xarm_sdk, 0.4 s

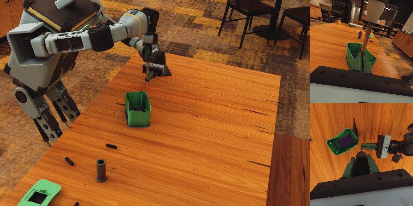R 500 62 1064, 0 1 -100, -23 97 1, 34. L 501 74 917, 1 -99 -14, -100 -1 0, 3. Base. Camera 1042 -1597 1923, -24 80 -55, 95 32 6
right.set_servo_cartesian([499.7, 62.3, 1063.9, 179.7, 0.4, -166.8])
right.set_gripper_position(262)
left.set_servo_cartesian([500.9, 74.2, 917.1, 179.0, -81.7, -88.6])
left.set_gripper_position(20)
base.move(0.0, 0.0, 0.0)

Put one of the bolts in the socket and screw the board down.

right.set_servo_cartesian([499.4, 62.2, 1061.4, 179.6, 0.4, -166.8])
right.set_gripper_position(0)
left.set_servo_cartesian([500.7, 72.8, 919.2, 179.4, -86.7, -88.9])
left.set_gripper_position(133)
